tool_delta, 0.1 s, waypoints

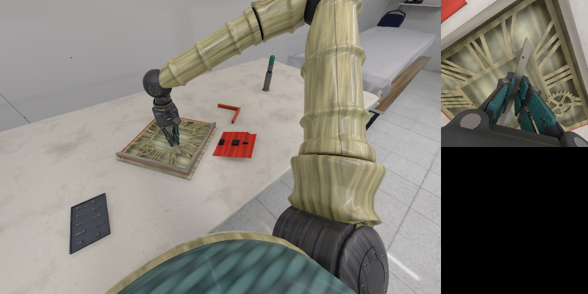R -196 454 500, 0 100 0, -89 0 -45, 12. Base. Head -37 45. Camera 1264, 0 71 71, 100 0 0

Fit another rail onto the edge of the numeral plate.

R500501488501500499488 B500500500 E501500
